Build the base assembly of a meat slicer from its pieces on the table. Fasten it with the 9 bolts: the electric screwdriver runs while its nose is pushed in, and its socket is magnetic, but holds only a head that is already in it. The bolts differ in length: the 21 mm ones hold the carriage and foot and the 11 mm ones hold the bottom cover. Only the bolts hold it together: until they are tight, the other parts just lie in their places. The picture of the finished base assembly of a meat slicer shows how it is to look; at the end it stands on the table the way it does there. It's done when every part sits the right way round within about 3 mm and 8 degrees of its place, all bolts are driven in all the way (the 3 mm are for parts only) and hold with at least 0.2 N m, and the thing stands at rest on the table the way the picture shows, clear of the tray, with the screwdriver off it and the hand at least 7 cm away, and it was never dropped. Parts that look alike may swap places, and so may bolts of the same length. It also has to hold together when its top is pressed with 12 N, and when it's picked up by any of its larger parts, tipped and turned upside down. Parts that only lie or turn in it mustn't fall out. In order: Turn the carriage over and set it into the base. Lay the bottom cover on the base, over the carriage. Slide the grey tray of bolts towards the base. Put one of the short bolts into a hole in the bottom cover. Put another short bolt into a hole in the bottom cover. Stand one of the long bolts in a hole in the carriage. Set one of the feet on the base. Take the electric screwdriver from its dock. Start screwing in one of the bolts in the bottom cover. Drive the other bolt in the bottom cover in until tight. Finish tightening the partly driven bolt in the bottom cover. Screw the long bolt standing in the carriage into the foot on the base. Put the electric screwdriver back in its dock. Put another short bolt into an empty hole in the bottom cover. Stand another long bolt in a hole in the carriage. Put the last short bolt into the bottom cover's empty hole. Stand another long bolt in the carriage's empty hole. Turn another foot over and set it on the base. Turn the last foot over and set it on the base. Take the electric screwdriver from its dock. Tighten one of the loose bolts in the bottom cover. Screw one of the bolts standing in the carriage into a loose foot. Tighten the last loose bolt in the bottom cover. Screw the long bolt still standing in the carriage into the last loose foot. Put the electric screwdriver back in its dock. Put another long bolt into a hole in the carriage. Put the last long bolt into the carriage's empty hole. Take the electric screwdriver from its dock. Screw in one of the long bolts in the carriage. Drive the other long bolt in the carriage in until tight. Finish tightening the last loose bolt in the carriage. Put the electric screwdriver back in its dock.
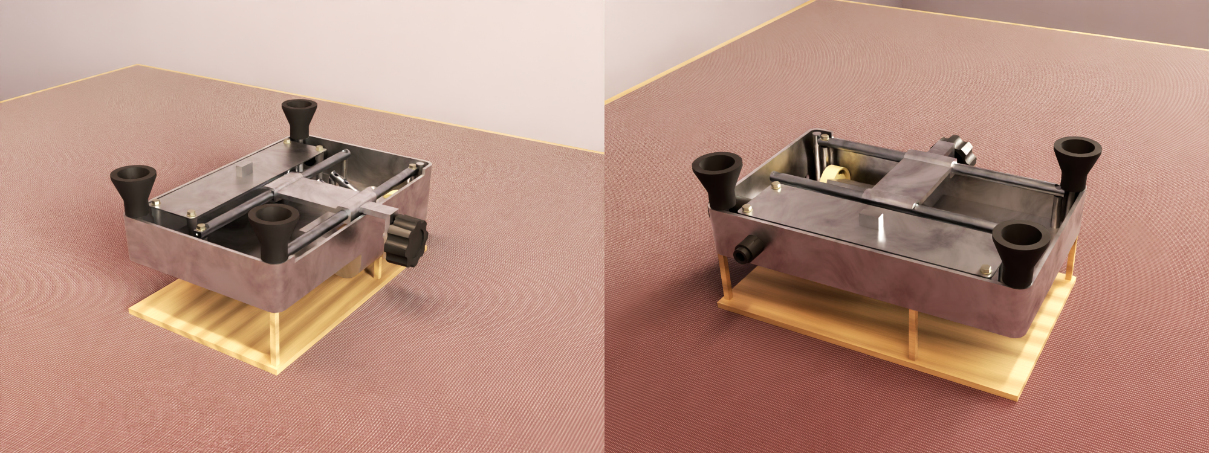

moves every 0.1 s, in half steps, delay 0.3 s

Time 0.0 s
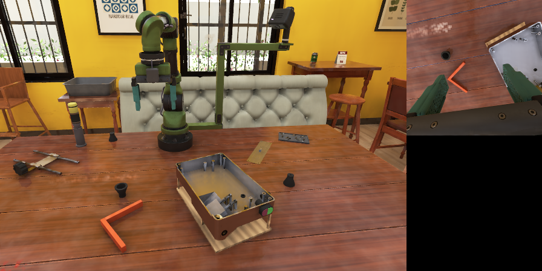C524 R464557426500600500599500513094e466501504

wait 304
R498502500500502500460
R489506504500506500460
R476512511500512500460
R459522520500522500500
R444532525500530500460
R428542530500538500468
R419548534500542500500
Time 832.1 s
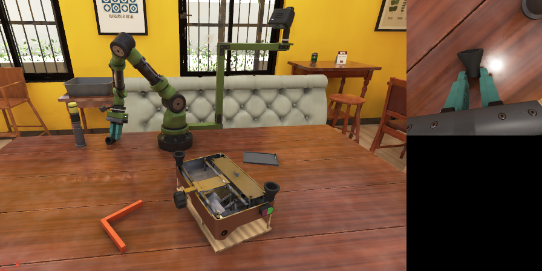C524 R391629522487594468408500539022e423517495

hold
hold
hold
hold
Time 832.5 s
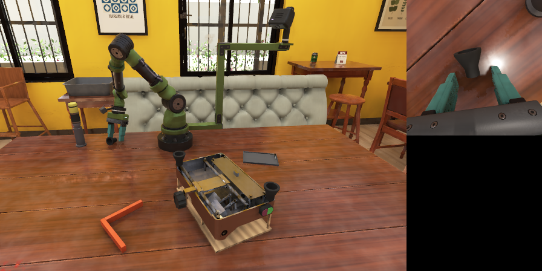C524 R391630522487594468408501538058e422518494

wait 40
R500500498502500500500
R499498496506500497500e505508473
R498498490513500493500
R495498485523498492500
R492496481529498490500
R490494480532498488500
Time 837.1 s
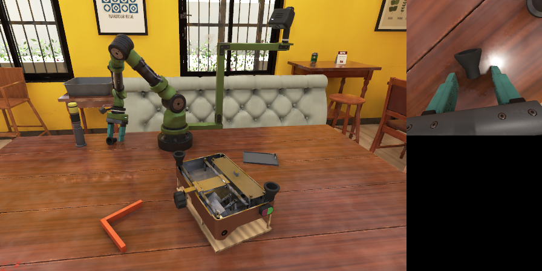C524 R391630521489595470408501538058e422519491

R492496479532496488500
R492498479530496488500
R492498481527498491500
R495500485521498492500
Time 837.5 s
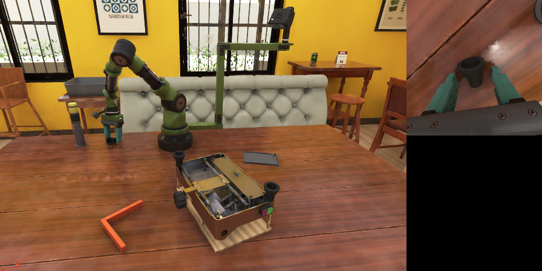C524 R390629518497599490407501537058e429523476

R498500488515498495500
R498500492511500496500
hold
hold
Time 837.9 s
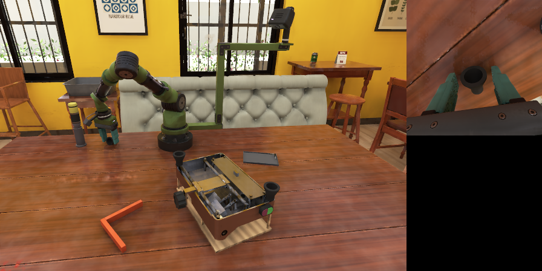C524 R389628514505599511406501535058e435531463

R500500500500500500492
hold
hold
hold
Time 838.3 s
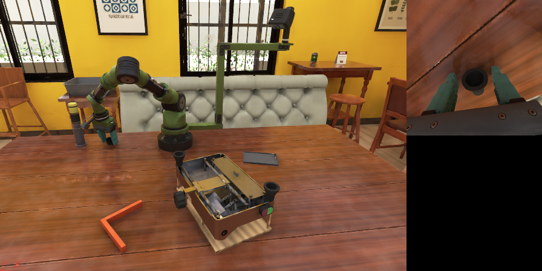C524 R388628513507598516406501535058e436534460

R500500500500500500492
hold
R500500500500500500492
hold
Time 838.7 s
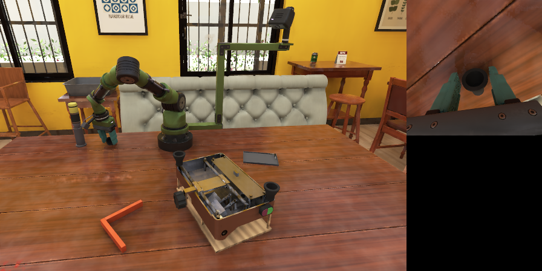C524 R388628513507598516406501535043e436534460

R500500500500500500492
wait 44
R500498500
R500492500
R503482495498498500500
R510474486496492499500
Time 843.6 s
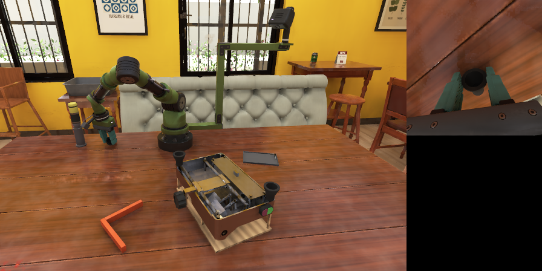C524 R388628513507598516406501535041e436534460

R521468472493486495500
R534464455486480490500
R547466440482474489500
R559470427479468486500
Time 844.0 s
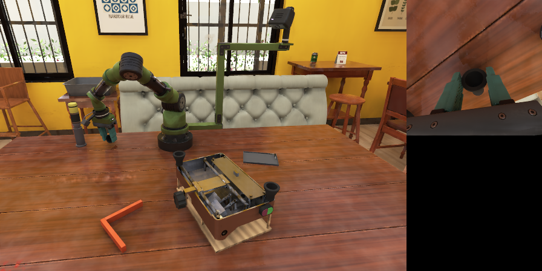C524 R390624510507599514405502531041e439531461

R566472422477464484500
R570474421477462484500
R575478424477462484500e553462543
R579478426478462482500
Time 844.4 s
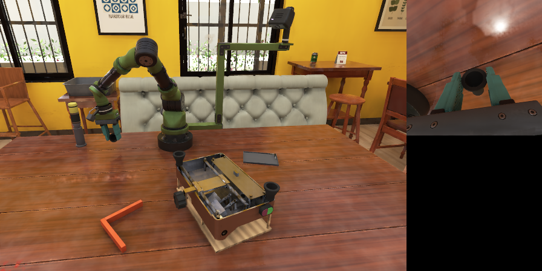C524 R401616496514599502401513509041e452520466

R582478429478462482500
R585480435476464482500
R588480438478464482500
R588478440478464482500
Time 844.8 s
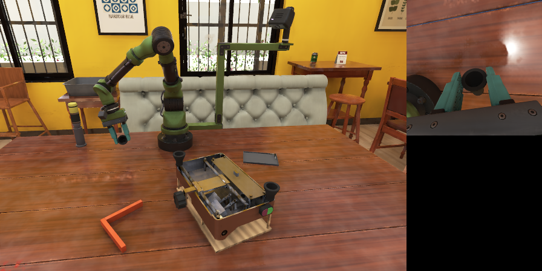C524 R418611479526596491406524477041e464511476

R591478442478464482500
R593478443478464482500
R596478447478464482500
R597478453480464479500
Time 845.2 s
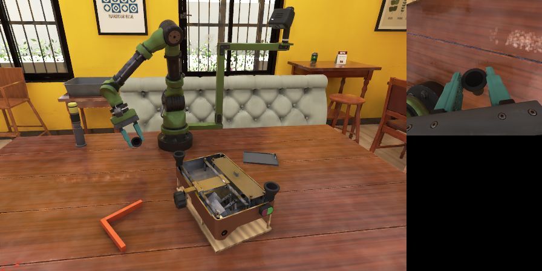C524 R437606466542590485420529447041e470505488

R598478457480464479500
R600476458480464479500
R603476462480464479500
R601478466479464477500
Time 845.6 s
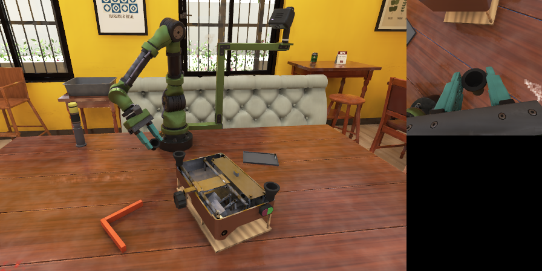C524 R458602455558580486442528423041e471503496

R603478472479464477500
R603478476479466476500
R604480480481464475500
R605484484483464475500e535520461
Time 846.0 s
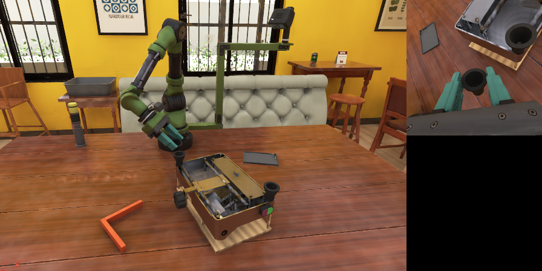C524 R480597447573568493470522407041e473503495

R602488489483466473500
R590492493485468474500
R572494494488474480500
R548496497491484485500
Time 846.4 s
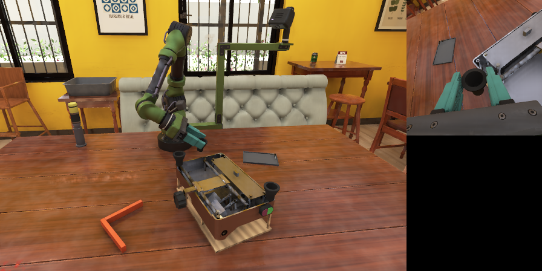C524 R504593443584553506500511401041e479506489

R528498499494490491500
R512500500
hold
hold
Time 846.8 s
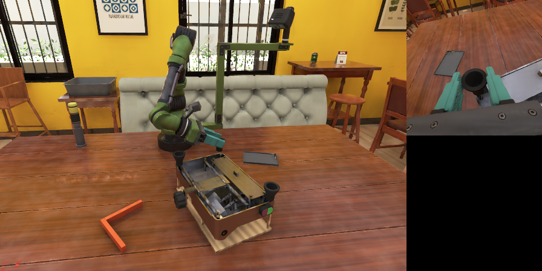C524 R517591442589542517518501402041e483509483

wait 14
R500502500502500500500
R502508500
R502512500502500500500
R500516500504500499500
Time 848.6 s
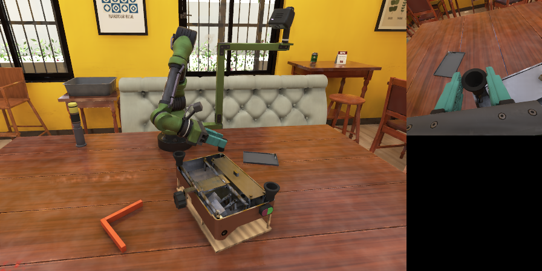C524 R518591442589542518520500402041e484510482

R500514500
R500510500
R500506500500500502500
hold
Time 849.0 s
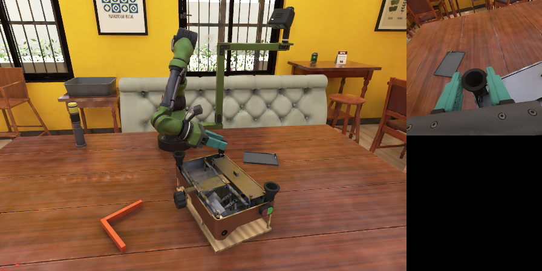C524 R518594442589541519520502402041e485511480

hold
hold
hold
hold
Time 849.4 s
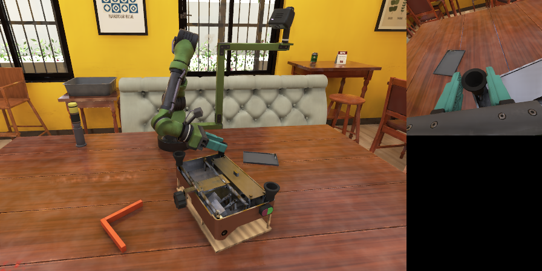C524 R518595442589542519520503402041e485512479

hold
R498502500
R498504500500500500515
R500504502
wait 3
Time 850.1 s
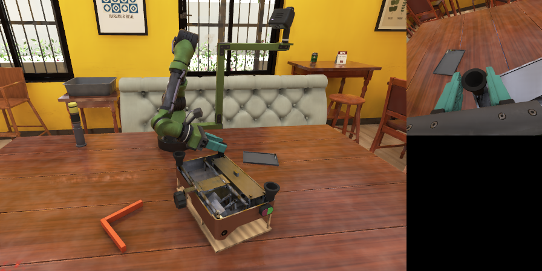C524 R518596442589542519520503402041e485512478

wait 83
R500498500
R500490500
R496482501498498500500
R486476501496496503500
R472478501493492507510
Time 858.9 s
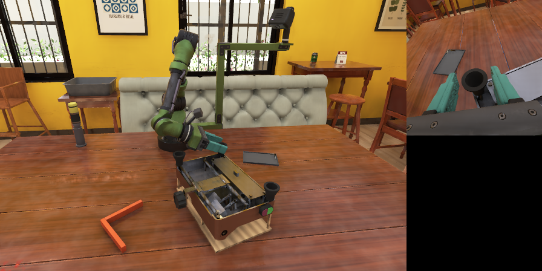C524 R518596442589542519520503402056e485512479

R449490502488486512500
R427506504483480518500
R409520505479474520500
R398528508478470523500e486504489
